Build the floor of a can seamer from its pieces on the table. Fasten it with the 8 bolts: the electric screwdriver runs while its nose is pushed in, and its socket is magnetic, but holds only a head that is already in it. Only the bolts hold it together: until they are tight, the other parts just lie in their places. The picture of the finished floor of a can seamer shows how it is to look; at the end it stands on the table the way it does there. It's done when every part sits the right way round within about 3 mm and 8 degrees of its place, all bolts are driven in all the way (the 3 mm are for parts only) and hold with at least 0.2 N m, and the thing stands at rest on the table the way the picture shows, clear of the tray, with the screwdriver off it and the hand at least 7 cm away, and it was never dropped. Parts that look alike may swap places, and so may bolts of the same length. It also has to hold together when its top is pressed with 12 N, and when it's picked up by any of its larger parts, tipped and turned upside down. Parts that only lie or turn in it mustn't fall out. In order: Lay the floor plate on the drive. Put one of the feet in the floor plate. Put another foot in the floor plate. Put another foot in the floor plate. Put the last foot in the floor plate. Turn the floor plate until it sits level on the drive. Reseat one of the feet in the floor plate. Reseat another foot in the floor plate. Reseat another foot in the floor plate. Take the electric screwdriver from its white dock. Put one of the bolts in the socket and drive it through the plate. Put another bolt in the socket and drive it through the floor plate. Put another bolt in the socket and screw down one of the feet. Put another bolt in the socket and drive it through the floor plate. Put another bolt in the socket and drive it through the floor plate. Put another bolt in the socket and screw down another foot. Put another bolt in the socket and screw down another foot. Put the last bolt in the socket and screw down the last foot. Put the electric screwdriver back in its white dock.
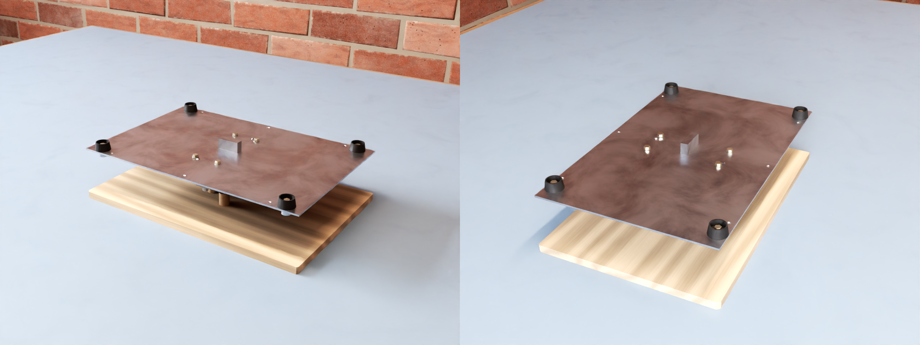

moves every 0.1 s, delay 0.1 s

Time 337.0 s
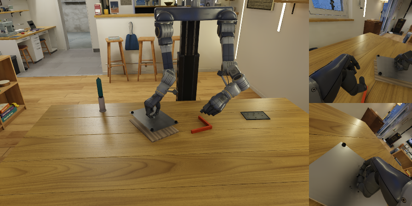C527 R495655513496600496417494444000t517538606i521552608m506545563r490543556l479542551e525623607 L559630488440574530549505587014t517474606i517433607m507456574r490460566l478461559e616601570

R501500501501501499500t500496501i500504500
R500495502502502498500t500492501i498510500m500499503r500499502l500499502
R499495502502502499500t500493500i498511500m500498507r500499504l500499503
Ri498508500m500498508r500497507l500497506
R500499501m500499507r500498507l500498506
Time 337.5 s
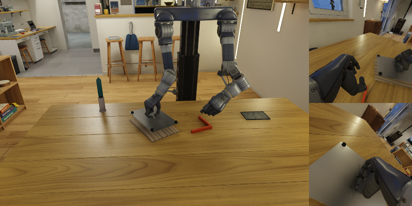C527 R495654513497600498416497445009t517529606i518564607m506543567r490542558l479541553e526623606 L559630487440574530549505587014t517474606i517433607m507456574r490460566l478461559e616601570

Rm500500505r500499506
Rm500501503l500500503
hold
Rr500500501
Rm500500501
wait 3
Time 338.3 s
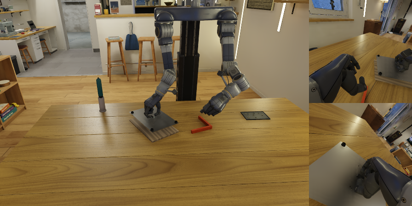C527 R495654513497600499416497446011t518528606i518565607m506543574r490540566l479539559e526623606 L559630487440574530549505587014t517474606i517433607m507456574r490460566l478461559e616601570

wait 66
R500500501501500499500
R499502501
R499502501
R500502501
hold
Rt500505500i500495500
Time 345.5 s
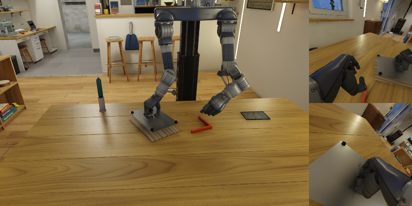C527 R495655513498600500416498446011t518528606i518565607m506543574r490540566l479539559e526622605 L559630487440574530549505587014t517474606i517433607m507456574r490460566l478461559e616601570

hold
hold
Ri501495500
Rt500501500
Rt500501500i501495500
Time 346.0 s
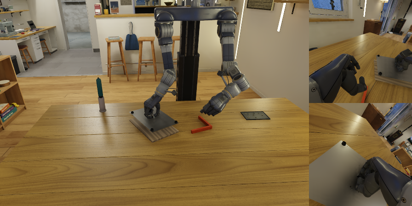C527 R495655513498600499416498446003t518533606i518559608m506543574r490540566l479539559e526622605 L559630487440574530549505587014t517474606i517433607m507456574r490460566l478461559e616601570

Rt500503500i500495500
Rt500503500i500495500
Rt500499500i500495500
Rt500502498i500498498m500500499
Rt501507496i502493495m500500497r500500497l500500498
Rt502513493i503490492
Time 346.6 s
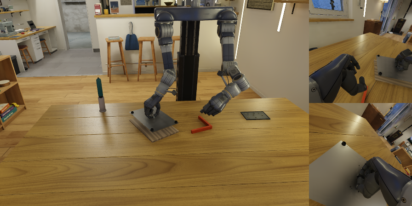C527 R495655513498600499416498446000t517534606i519554608m506543574r490540566l479539559e526622605 L559630487440574530549505587014t517474606i517433607m507456574r490460566l478461559e616601570

Rm500500497r500500497l501500497
Rt501513494i502488493m500500497r500500497
Rm500500497r500500497l501501498
Rm500500497r500500497l500500498
Rt501513493i502488492m500500497r500500497l500500498
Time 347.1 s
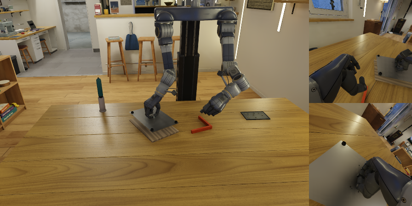C527 R495655513498600499416498446000t518536606i520554608m507544569r490540561l479540555e526622605 L559630488440574530549505587014t517474606i517433607m507456574r490460566l478461559e616601570

R500500501500501500500m500500497l500500498
R500500502500502500500m500500497r500501497l500501498
R500500503500502500500m500500497l500501498
R500500503501502500500
R500500503501502499500t502513493i503488492m500501498r500501499l500501499
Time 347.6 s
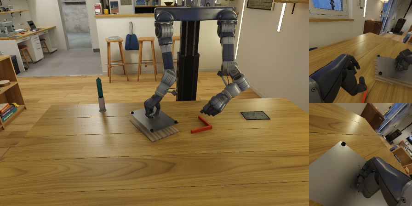C527 R495655513498600499415498447000t517537606i519553607m507544564r490541557l479540552e526622605 L559630487440574530549505587014t517474606i517433607m507456574r490460566l478461559e616601570

R500500503500502499500
R500500504500502500500i503488493r500501499l500501499
Rr499501499
R500501504500501500500r499501499
R500501503500499500500
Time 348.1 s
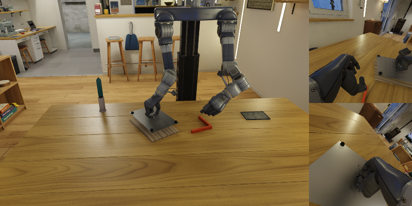C527 R495655514498600500413498450000t517537606i519553608m507545563r490542556l479542551e527622604 L559630487440574530549505587014t517474606i517433607m507456574r490460566l478461559e616601570

R500501502500497500500r500501500
R500502502500497500500
hold
hold
hold
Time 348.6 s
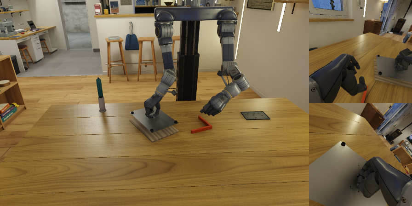C527 R495655514498600499415498447000t518537606i519553608m507545563r490543556l479542551e526622605 L559630487440574530549505587014t517474606i517433607m507456574r490460566l478461559e616601570

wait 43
Rt501509495i502491495
Rt500503499i500497499
Rt500499500i500501500
Rt500497500i500502500
Rt500496500i500504500
Rt500495501i499506500m500500501
Rt500491500i498515500m500499505r500499502l500498502
Ri498515499m500500506r500498506l500498505
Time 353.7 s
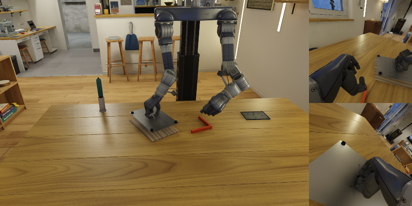C527 R495656514498600500415498447004t517533606i518558608m507545563r490543556l479542551e526622605 L559630487440574530549505587014t517474606i517433607m507456574r490460566l478461559e616601570

Rt500495500i499509500m500500506r500498504l500499504
Ri500502500m500500506r500498506l500499503
Ri500498500m500499505r500499505l500499504
Ri500498500
R500497501t500502500
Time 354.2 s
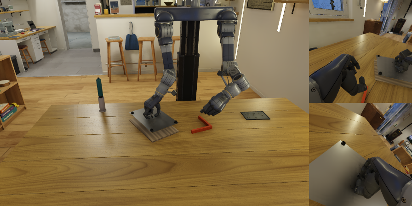C527 R495656514498600500415498447015t517526606i517569607m507544573r490540564l479539557e526622605 L559630487440574530549505587014t517474606i517433607m507456574r490460566l478461559e616601570

R500488503t499500500m500500501r500500501l500500502
R500480505r500500501
R501479508t500499500
R501483510
R500491507
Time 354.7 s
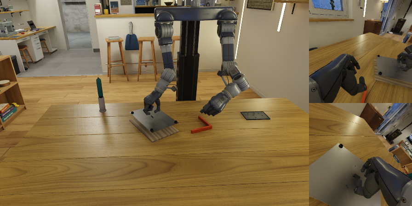C527 R495648516498600499415498447014t517526606i517568607m507543574r490540566l479539560e526623606 L559630487440574530549505587014t517474606i517433607m507456574r490460566l478461559e616601570

R500497503
hold
hold
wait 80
R500499502
R499500511500493500500 L493502504497501495500
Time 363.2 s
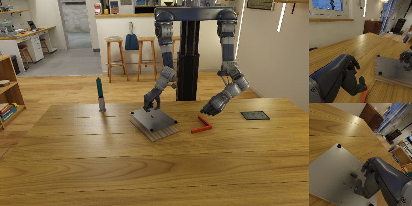C527 R495647517498600500415498447014t517526606i517568607m507543574r490540566l479539560e526623606 L559630487440574530549505587014t517474606i517433607m507456574r490460566l478461559e616601570

R497501523500484500500 L483506508493501489500
R495501533499477501500 L472509513489502484500
R494500540499472501500 L465512515487503480500
R494500542499470500500 L463514516485503478500
R494500541499470500500 L463514515485503478500
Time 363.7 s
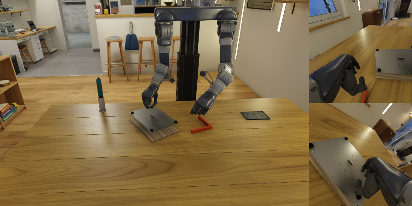C527 R492647535498600498446497416014t517526606i517568607m507543574r490540566l479539560e515624631 L545637493467593515555506583014t517474606i517433607m507456574r490460566l478461559e611605575

R496500535499474501500e481488547 L464515515486503478500
R498500527499481501500 L466515514486502479500
R499500515500489500500 L476516511489502486500
R500500506500496499500 L489516506495501494500
L499512502499500498500
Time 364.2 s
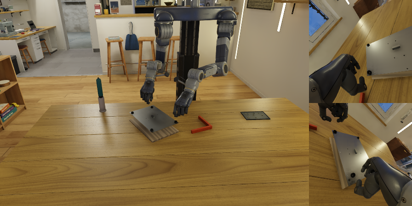C527 R491647546498600496473495404014t517526606i517568607m507543574r490540566l479539560e509619648 L531646498497600496560505580014t517474606i517433607m507456574r490460566l478461559e603604577

hold
hold
hold
hold
hold
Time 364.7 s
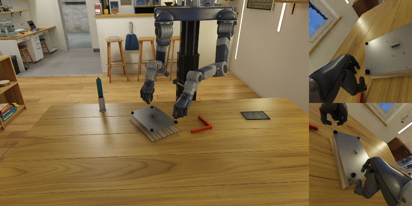C527 R491647546498600496473496404014t517526606i517568607m507543574r490540566l479539560e509619648 L531647498497600496560505580014t517474606i517433607m507456574r490460566l478461559e603604577

hold
R501499501
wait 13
L499501501
L494510501499500500500
L490518501
L492518501
